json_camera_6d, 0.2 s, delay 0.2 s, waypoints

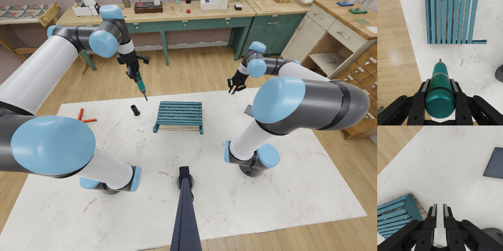R 295 -235 890, -19 56 80, 88 46 -11, 12. L -285 -272 726, -1 50 87, -3 87 -50, 39. Camera 847, 0 -50 -87
{"right": {"position": [0.295, -0.235, 0.890], "rotation": [0.430, -0.686, 0.587, 0.882, 0.458, -0.111], "gripper": 0.012}, "left": {"position": [-0.285, -0.272, 0.726], "rotation": [0.999, 0.031, -0.006, -0.030, 0.867, -0.497], "gripper": 0.039}}

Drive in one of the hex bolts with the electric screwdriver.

{"right": {"position": [0.322, -0.243, 0.886], "rotation": [0.355, -0.813, 0.461, 0.935, 0.311, -0.172], "gripper": 0.012}, "left": {"position": [-0.190, -0.270, 0.723], "rotation": [1.000, 0.026, -0.012, -0.029, 0.869, -0.494], "gripper": 0.029}}
